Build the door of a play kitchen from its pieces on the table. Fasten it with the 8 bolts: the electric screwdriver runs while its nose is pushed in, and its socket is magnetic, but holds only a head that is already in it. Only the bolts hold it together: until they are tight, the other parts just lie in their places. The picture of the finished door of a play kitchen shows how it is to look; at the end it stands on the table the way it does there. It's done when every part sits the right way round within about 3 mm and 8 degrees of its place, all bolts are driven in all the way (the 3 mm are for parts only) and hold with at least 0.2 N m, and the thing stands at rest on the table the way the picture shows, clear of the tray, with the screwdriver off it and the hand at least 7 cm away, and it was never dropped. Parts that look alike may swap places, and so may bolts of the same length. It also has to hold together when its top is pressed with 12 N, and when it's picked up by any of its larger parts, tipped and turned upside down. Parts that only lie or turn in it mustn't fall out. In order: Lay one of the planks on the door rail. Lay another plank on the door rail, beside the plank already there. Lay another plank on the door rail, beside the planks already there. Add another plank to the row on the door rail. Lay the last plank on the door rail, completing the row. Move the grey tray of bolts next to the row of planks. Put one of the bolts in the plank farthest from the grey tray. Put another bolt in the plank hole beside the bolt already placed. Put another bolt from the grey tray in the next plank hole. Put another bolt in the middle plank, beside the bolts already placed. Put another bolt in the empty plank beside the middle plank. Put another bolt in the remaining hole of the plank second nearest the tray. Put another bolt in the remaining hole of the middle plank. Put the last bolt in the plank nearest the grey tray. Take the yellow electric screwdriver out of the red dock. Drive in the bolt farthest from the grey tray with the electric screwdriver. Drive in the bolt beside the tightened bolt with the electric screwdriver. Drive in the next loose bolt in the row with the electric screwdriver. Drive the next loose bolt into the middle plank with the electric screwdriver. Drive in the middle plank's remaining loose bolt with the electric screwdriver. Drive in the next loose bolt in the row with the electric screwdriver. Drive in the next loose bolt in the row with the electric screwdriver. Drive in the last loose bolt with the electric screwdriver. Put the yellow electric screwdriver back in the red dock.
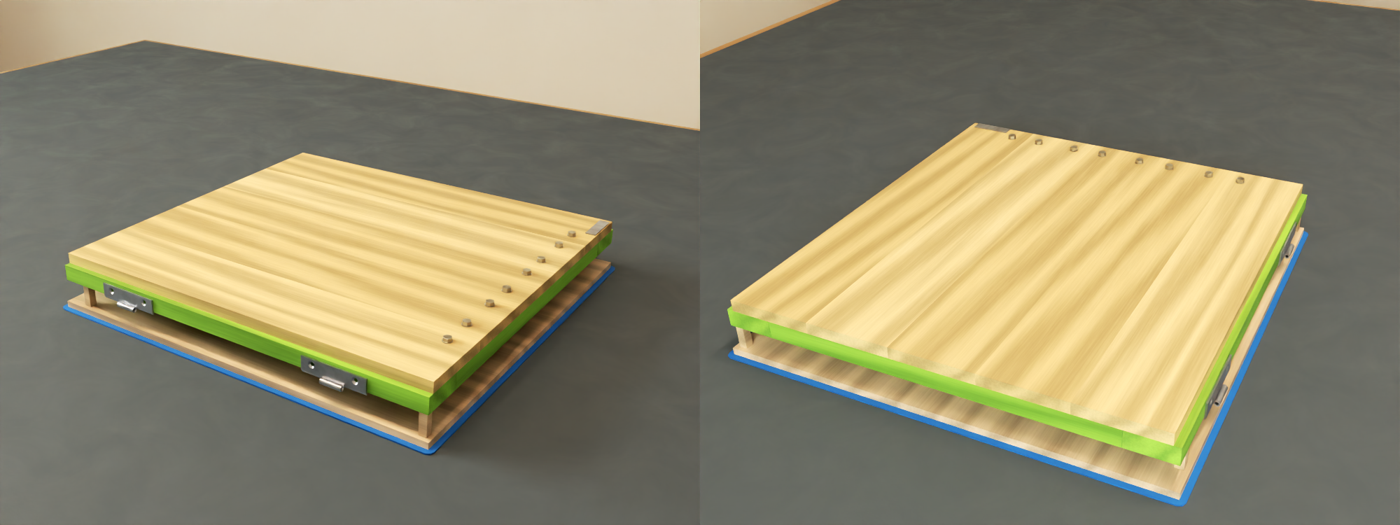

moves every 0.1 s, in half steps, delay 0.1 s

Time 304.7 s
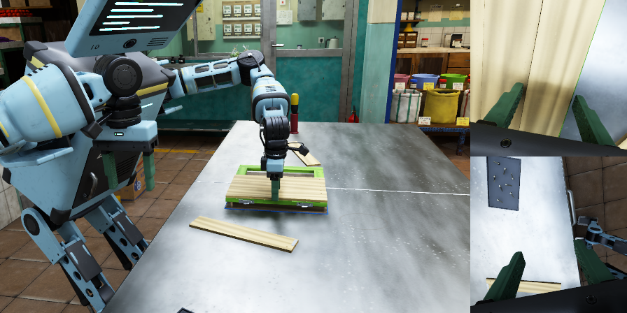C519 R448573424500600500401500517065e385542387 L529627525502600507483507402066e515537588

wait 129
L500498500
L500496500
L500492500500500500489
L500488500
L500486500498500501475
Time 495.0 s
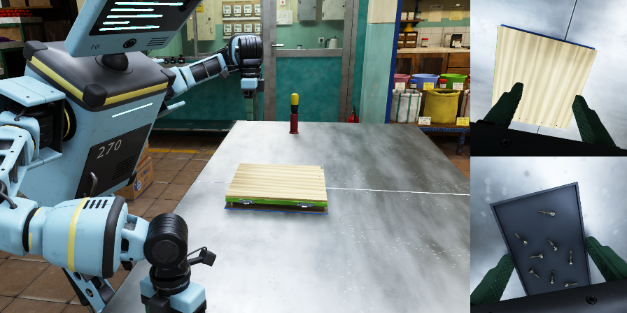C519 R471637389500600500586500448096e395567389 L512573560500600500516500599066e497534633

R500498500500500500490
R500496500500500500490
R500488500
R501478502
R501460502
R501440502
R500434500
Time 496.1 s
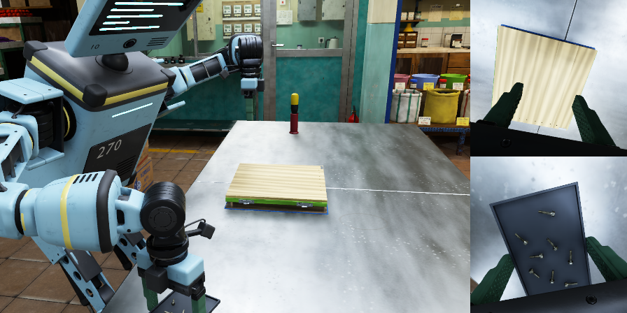C519 R471621389500600500586500448096e394561388 L512573560500600501516499599066e497533633

hold
R501492502
hold
hold
hold
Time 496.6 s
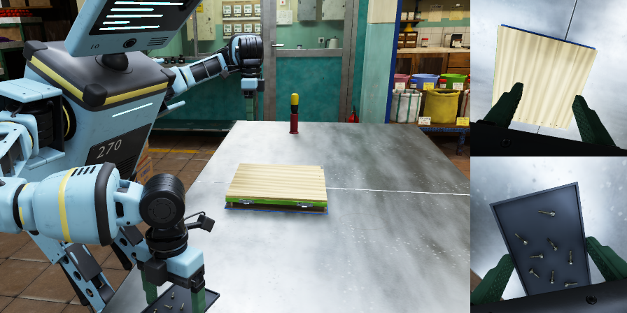C519 R471618389500600500586500448096e394560388 L512573559500600501516499599066e497533633

hold
B500500505
B500500515
B500500527
B500500538
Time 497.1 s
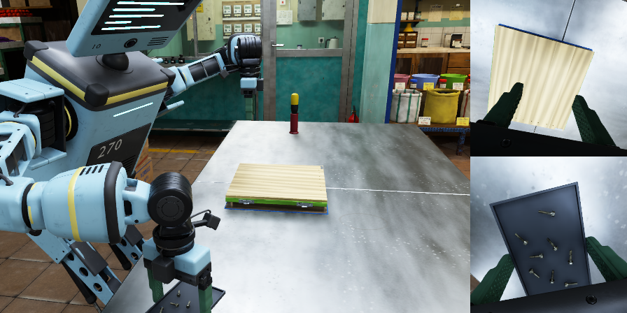C519 R475619392500600500587500451096e396560388 L511573563500600501513499599066e495533635

B500500548
B500500556
B500501563
B500501569
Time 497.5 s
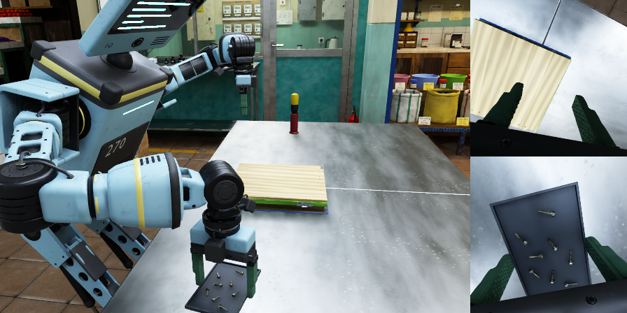C519 R496619407500600500594500465096e417560390 L505573581500600501498499600066e480533649

R498492501 B500500574
B500500577
B500500578
B500500576
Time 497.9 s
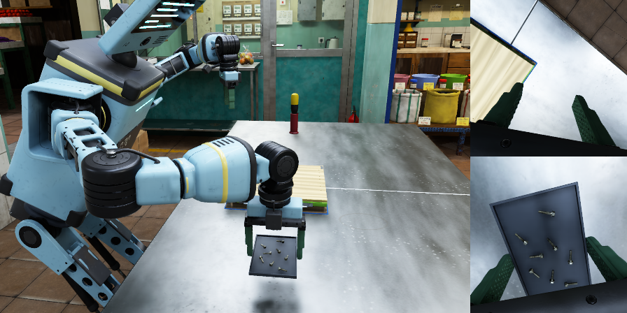C519 R522618434500600500599500487096e448560400 L492573607500600500475500597066e452533667

B500500573
B500501569
B500501563
B500500556
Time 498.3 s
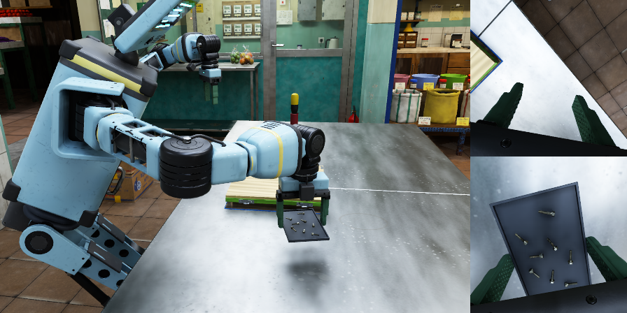C519 R541618466500600500600500509096e477560417 L473573628500600500454500589066e421533677

B500500547
B500500537
B500500526
B500500515
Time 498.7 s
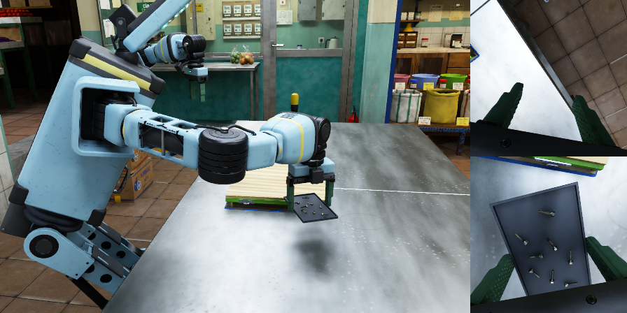C519 R549618487500600500597500522096e493560431 L460573638500600500443500582066e399533680

hold
hold
hold
hold
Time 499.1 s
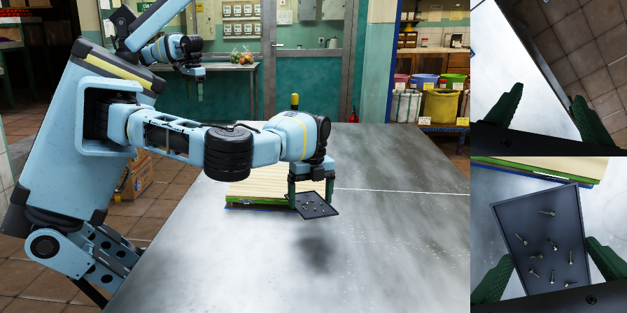C519 R549618489500600500597500524096e496560434 L458573639500600500442500581066e395533681

hold
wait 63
R496496498500504500500
R492498493500508500500
R487500490500516500500
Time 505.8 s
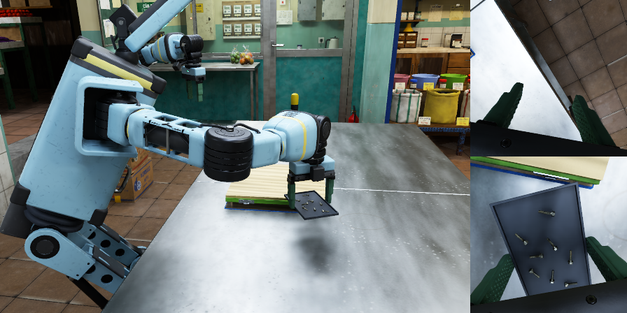C519 R549619489500600500597500523096e496560433 L458573639500600500442499581066e395533681

R482502486500524500500
R477506482500528500500
R473506480500532500500
R473506480500534500500
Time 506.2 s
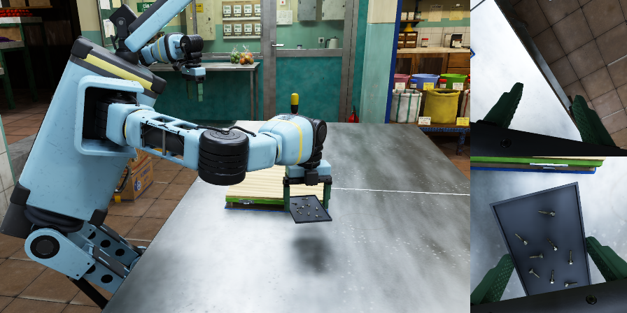C519 R545621486500600500600500507096e493560430 L458573639500600500442499581066e395533681

R473508480500534500500
R472508479500534500500
R472506479500534500500
R473506480500534500500
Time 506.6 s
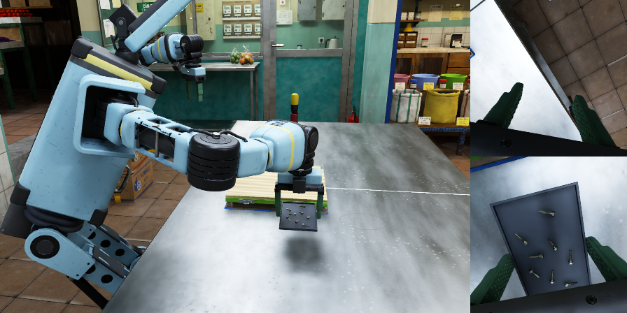C519 R540623482500600500598500480096e488561424 L458573639500600500442500581066e395533681

R473506480500534500500
R474506479500534500500
R476508481500532500500
R476510481498530501500
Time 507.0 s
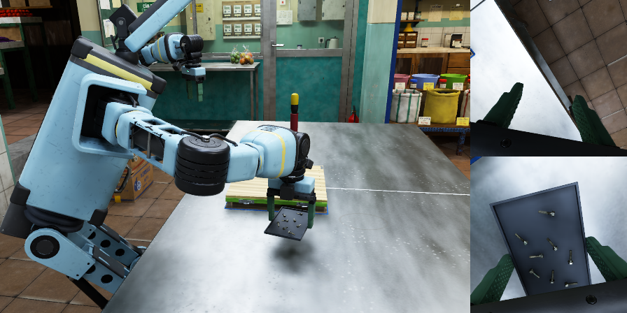C519 R534626477500600500589500455096e483561419 L458573639500600500442500581066e395533681

R477512482498528501500
R482514489500522500500
R487516492500514500500
R494516495500506500500
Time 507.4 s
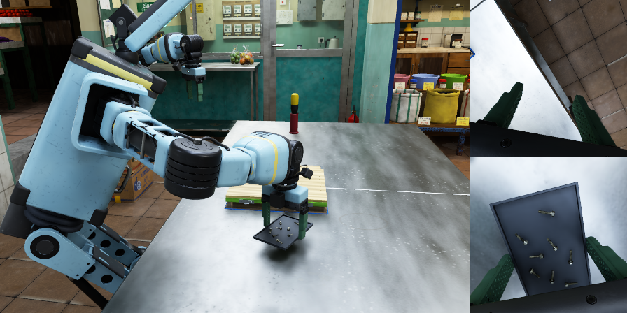C519 R529630473500600500578500437096e480561416 L458573639500600500442499581066e395533681

R499514498
R500510500
R498504501
R500498500
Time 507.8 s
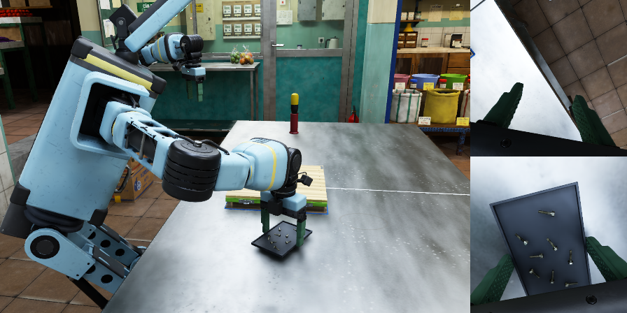C519 R528635473500600500576500435096e479562416 L458573639500600500442499581066e395533681

hold
R500494500500502500500
R498494501
hold
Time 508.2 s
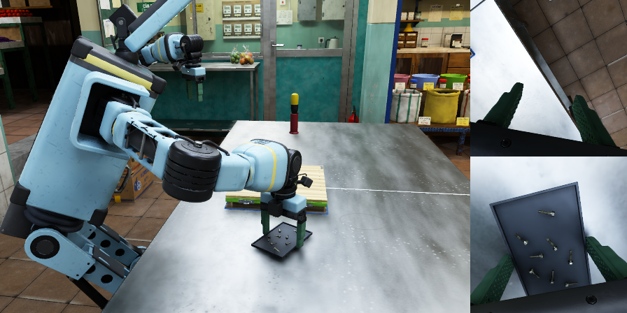C519 R529635473500600500576500435096e479562416 L458573639500600500442499581066e395533681

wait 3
R500496500
hold
R500498500
R500500500
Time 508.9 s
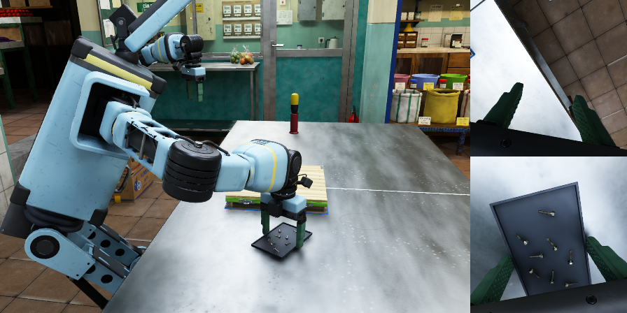C519 R528635473500600500576500435096e479562416 L458573639500600500442499581066e395533681

R498500501
R498498501
R498498501
R500500500
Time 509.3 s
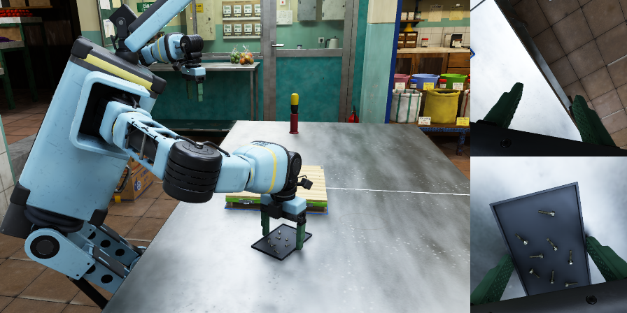C519 R528637473500600500576500435096e479562417 L458573639500600500442499581066e395533681

hold
R500494500
hold
hold
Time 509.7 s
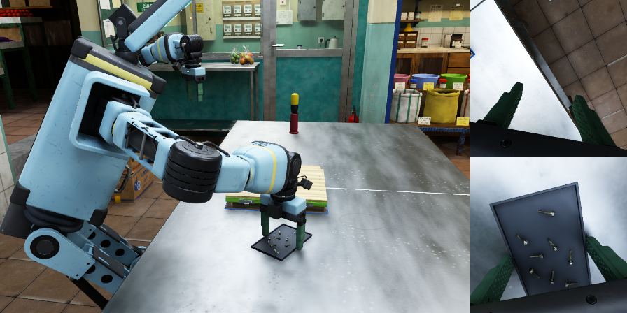C519 R528637473500600500576500435096e479562417 L458573639500600500442499581066e395533681

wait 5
R500500500500500500514
hold
hold
hold
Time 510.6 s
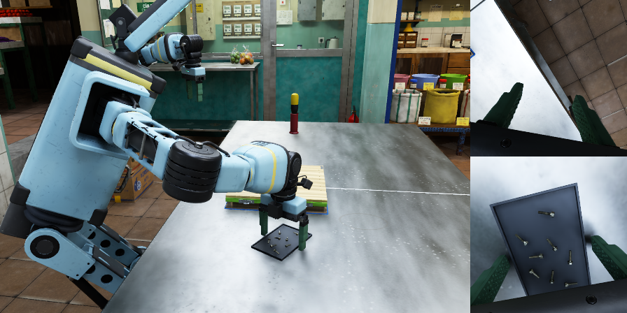C519 R529636473500600500576500435110e480562417 L458573639500600500442500581066e395533681

hold
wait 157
R500498500
R500496500
R500488500
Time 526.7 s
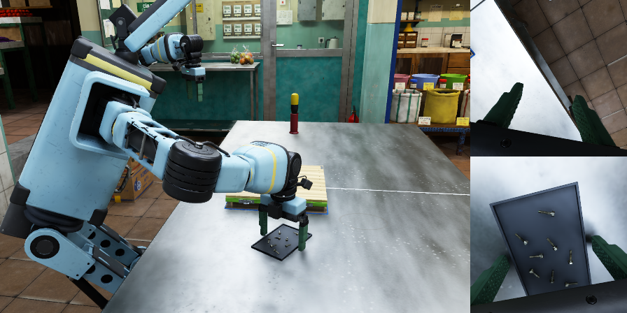C519 R528637473500600500576500435110e479562417 L458573639500600500442500581066e395533681

R500478500
R501470502504496499467
R501464504509492498500
R499468508518488497460
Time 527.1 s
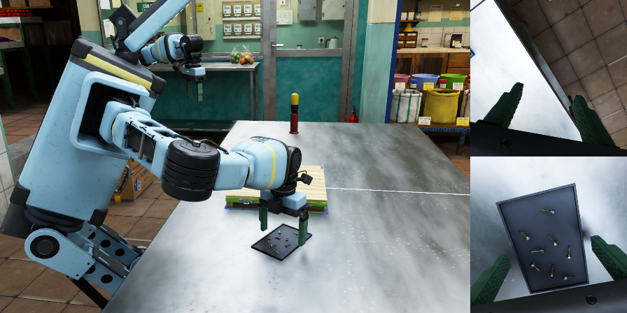C519 R529632473500600501576500436101e479561416 L458573639500600500442500581066e395533681

R498476511529480496460
R498484514537472492460
R500490517543468487466
R499494518548468484500
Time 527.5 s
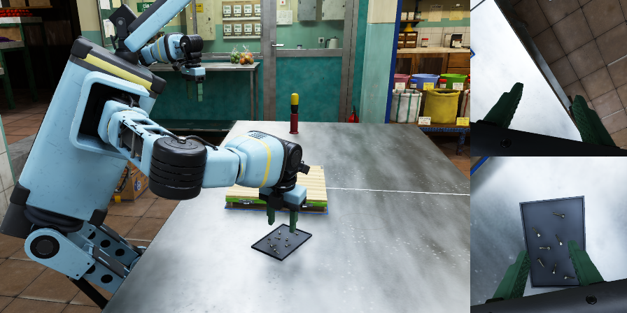C519 R528627475502598521585509449044e473558411 L458573639500600500442500581066e395533681

R499494518550468483500
R499492518547468479500
R500494517546472478500
R498500514542476479500
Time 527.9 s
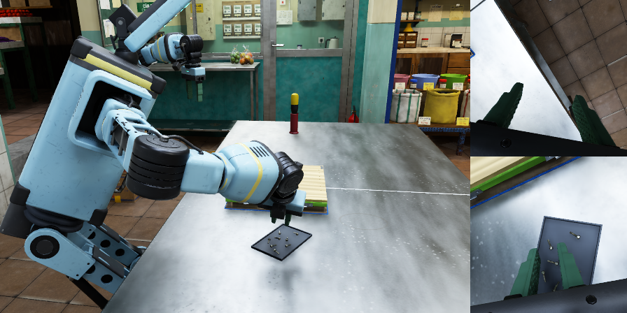C519 R528625479505584555596511475024e465556407 L458573639500600500442500581066e395533681

R500508510533482480500
R500518507524488485500
R499526506513492490500
R498526504506496495500
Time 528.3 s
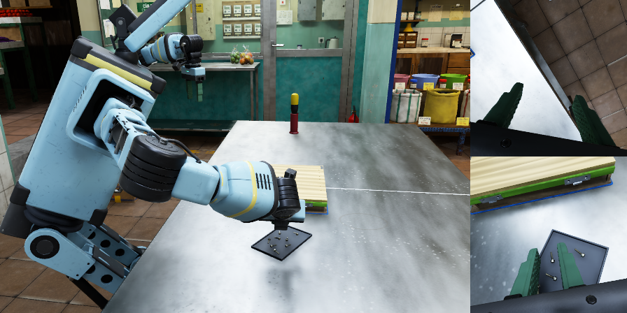C519 R528627482507566574600501490024e464557406 L458573639500600500442500581066e395533681

R498520501
R497514500
hold
hold
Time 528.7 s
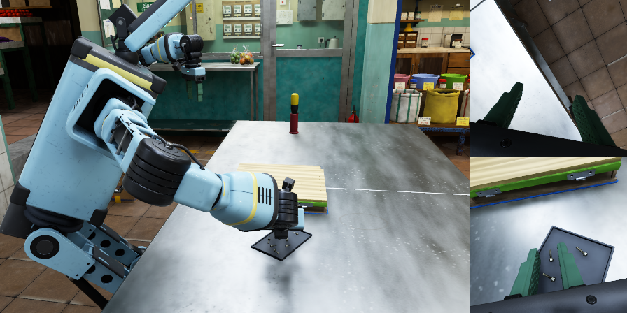C519 R528631482507564576600499492024e465558407 L458573639500600500442500581066e395533681

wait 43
R501500502500500500490
R501504502
R501506502500498500500
R500508500
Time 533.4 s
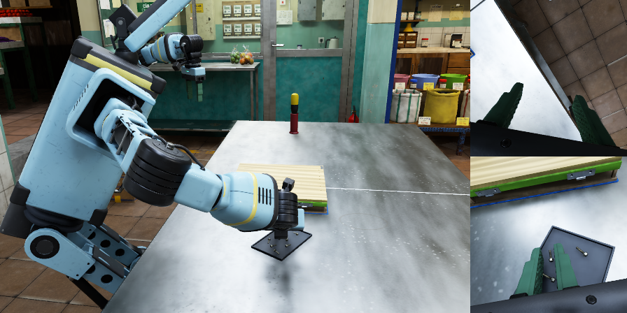C519 R528632482507564576600499492014e466559407 L458573639500600500442500581066e395533681

R500510500
R500510500
R500508500
R500506500
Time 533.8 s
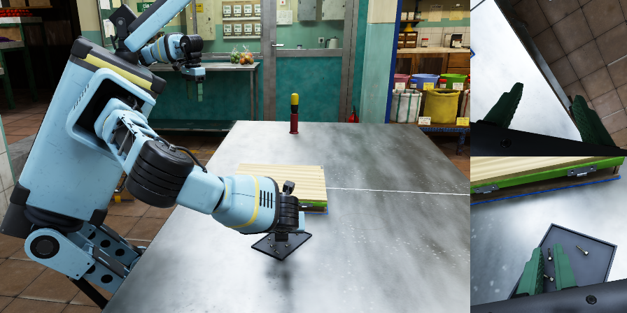C519 R528634482506564576600500493014e467560408 L458573639500600500442500581066e395533681

R500506500
R500504500
R500500500
hold
hold
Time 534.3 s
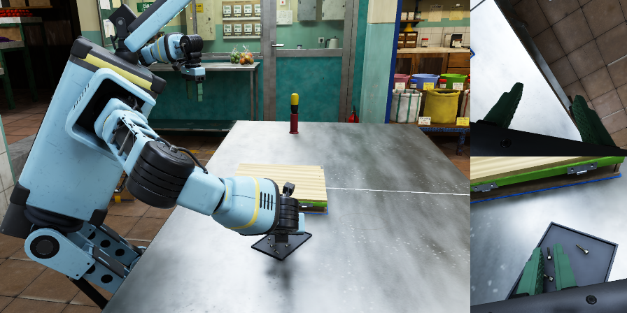C519 R528634482506564576600500493014e467560408 L458573639500600500442500581066e395533681

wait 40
R500500500498500501486
hold
hold
hold
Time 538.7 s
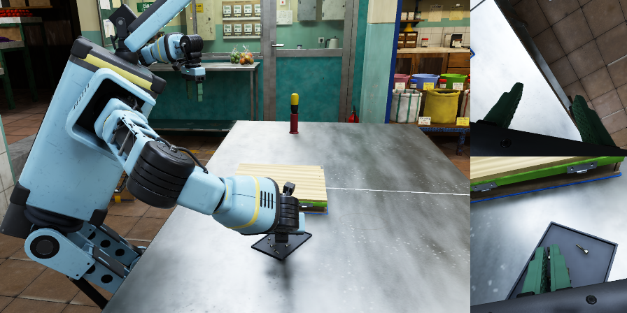C519 R528634482506565576600500493006e467560408 L458573639500600500442500581066e395533681

hold
R498496501
R500488503
R502478506499498496500
R508468514497494490500
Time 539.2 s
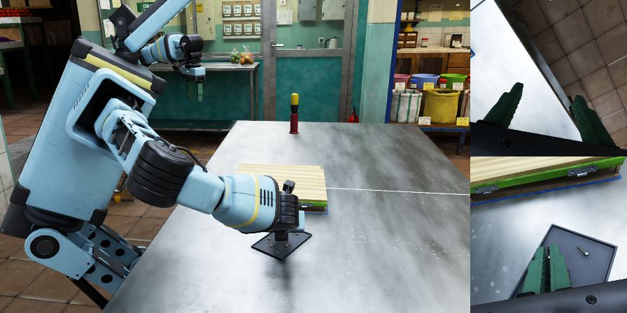C519 R528633483506565576600500493006e467560408 L458573639500600500442500581066e395533681

R516460528491490482500
R525456546487486472500
R533456563483480465500
R537460572480476460500
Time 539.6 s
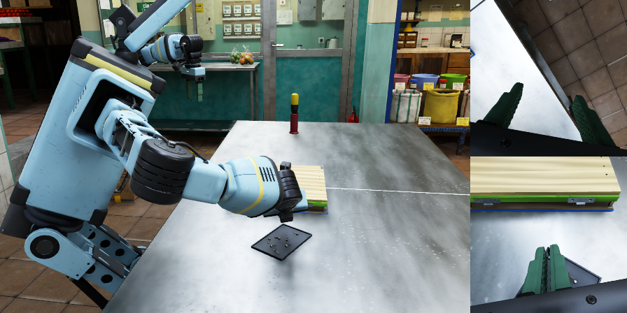C519 R532624491510569572598483503006e468559408 L458573639500600500442499581066e395533681

R538462577476474455500
R539466578473472455500
R542470579472470456500
R543476580470468457500
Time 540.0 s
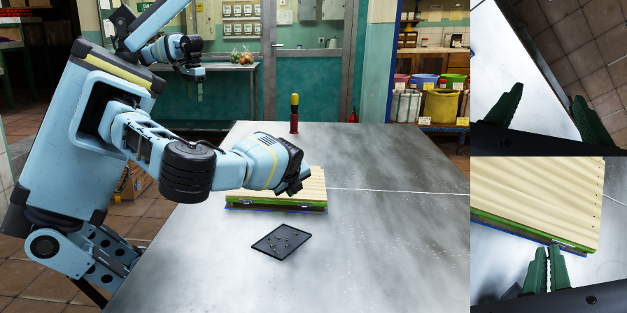C519 R540616508520576562585455528006e478562415 L458573639500600500442499581066e395533681

R543480583467468460500e570504570
R543482583467466463500
R543484583465464464500
R543492583463464465500
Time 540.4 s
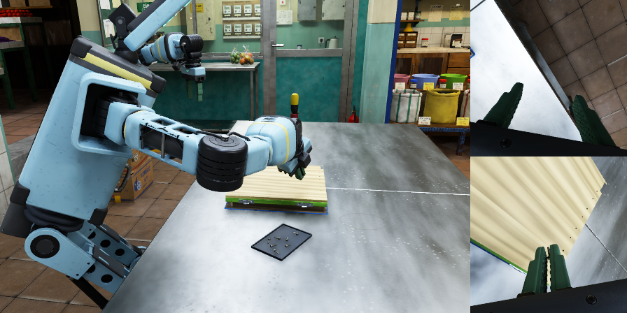C519 R550611526529582549557444560006e493563430 L458573639500600500442499581066e395533681

R542496586463464465500
R542500586462464466500
R543504583459462469500e544482612
R541508581457462473500
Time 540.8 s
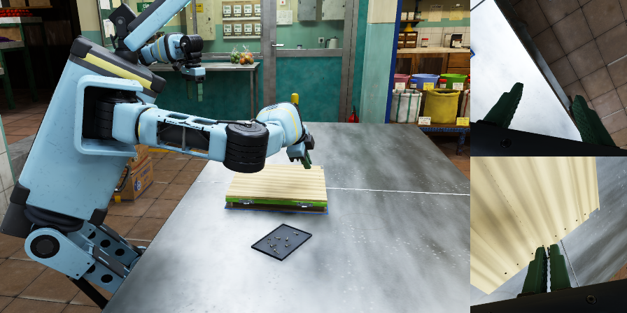C519 R559611545540585535523454586006e505563452 L458573639500600501442499581066e395533681

R541514581456462475500
R539520578459464479500
R536526571463468481500
R529532558468472484500
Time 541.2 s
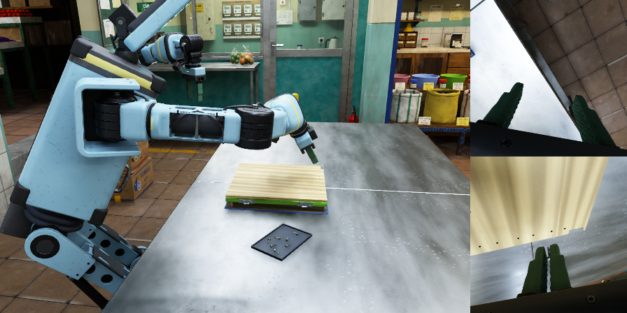C519 R568614563548586519491483598006e511559479 L458573639500600501442499581066e395533681

R522532539476480491500
R512530523486488495500
R506524511
R501516502499498498500
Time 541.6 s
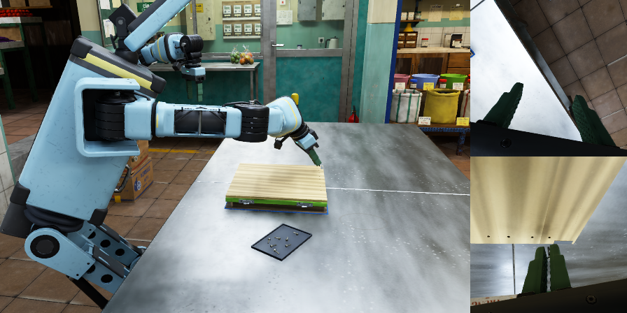C519 R572620571551585512477500597006e509561495 L458573639500600500442499581066e395533681

hold
hold
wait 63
R500502503
R500504503
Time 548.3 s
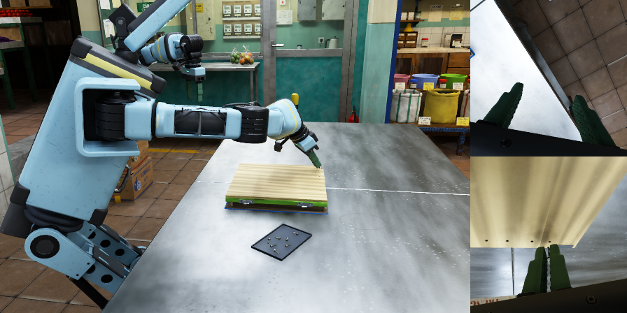C519 R572621571552585512477500597006e509562496 L458573639500600500442500581066e395533681

R500506503
R498506501
R498506501
hold
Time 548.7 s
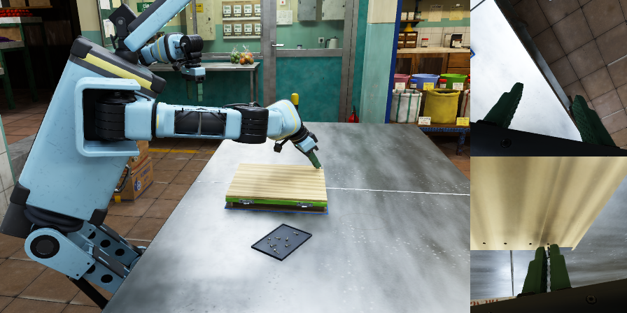C519 R571622571552585512477500597006e509562497 L458573639500600500442500581066e395533681

R500504500
R500504500
R500504500
hold
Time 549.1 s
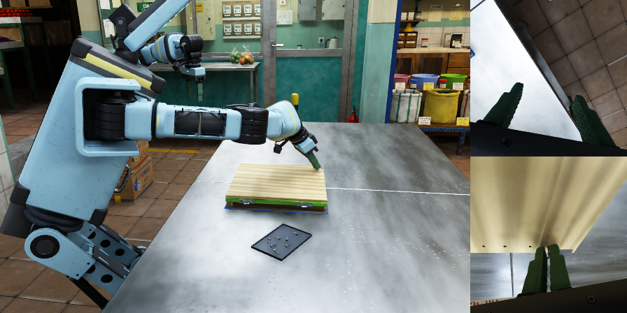C519 R571623571552585513477500597006e509563497 L458573639500600500442500581066e395533681

R500502500
R500504500
hold
R500502500
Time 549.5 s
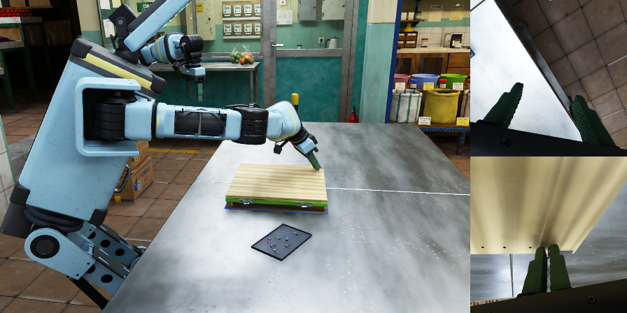C519 R571624571552585513477500597006e509563497 L458573639500600500442500581066e395533681

hold
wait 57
R500500500500500500515
R500500500500500500507
hold
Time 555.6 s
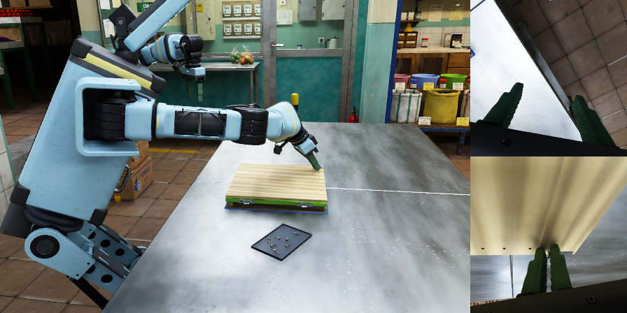C519 R571624571552585512477500597014e509563497 L458573639500600500442500581066e395533681

hold
hold
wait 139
R500496500
R500488497501502502504
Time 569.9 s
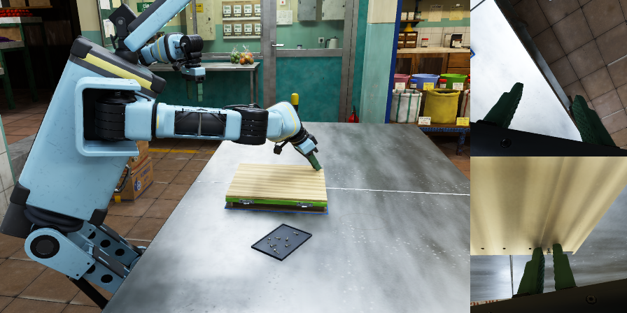C519 R571624571552585512477500597013e509563497 L458573639500600500442500581066e395533681

R497480490504502505500
R492472479508506507500
R487466462515510514500
R481464444523516520500
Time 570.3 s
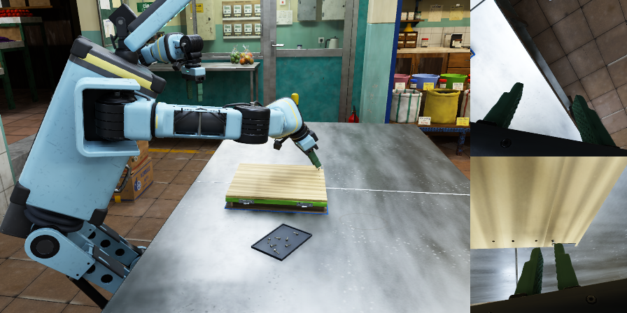C519 R570619568549586515480495598017e510561493 L458573639500600500442500581066e395533681

R476468428528520527500
R471474419531522531504
R468480414532524536500
R467484413531526537506
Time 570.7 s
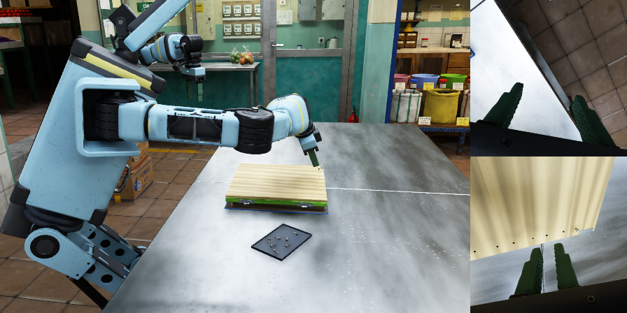C519 R565612552533590527499471596017e510560472 L458573639500600500442500581066e395533681

R467488413527526540500
R465494411527526542507
R465498411525524544500
R466504408521524544500
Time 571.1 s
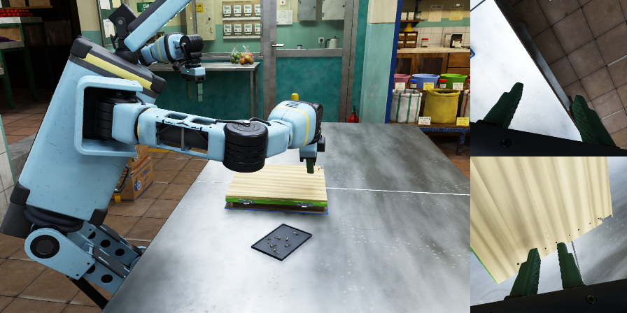C519 R557610533513590542528456586024e505562451 L458573639500600500442500581066e395533681

R466508408519524546500
R467514410518524547500
R465516411515524546500e466504448
R465520411512522549500
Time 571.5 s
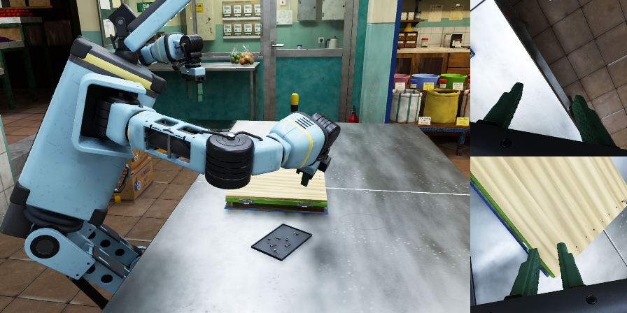C519 R550612513492584553557460572024e496564436 L458573639500600500442500581066e395533681

R467522413509520548500
R469526416508518547500
R470532417507516545500
R473540425504514542500
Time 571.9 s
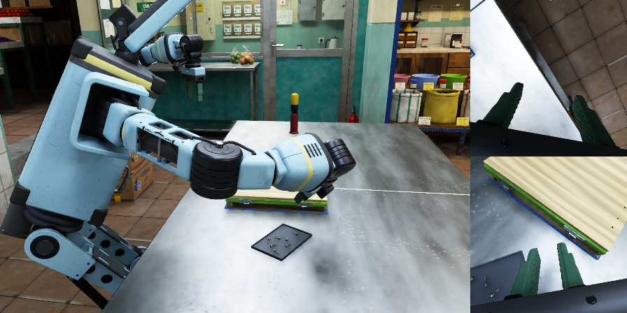C519 R543617494472574562578480559024e490566427 L458573639500600500442500581066e395533681

R478546441502510536500
R484546459501506524500
R490544477501504514500
R496534488500502507500
